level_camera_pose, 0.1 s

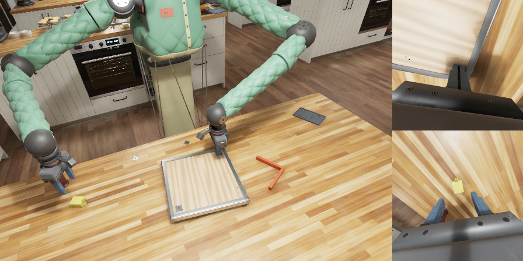R -532 689 567, 0 100 0, -4 0 -100, 62. L 48 773 782, 0 100 0, -24 0 97, 3. Base. Camera 821, -4 63 77, 100 7 0
R367672392500600500496500400062 L512693446500600500476500597003 B500500500

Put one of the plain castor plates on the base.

L512694446500600500476500597000
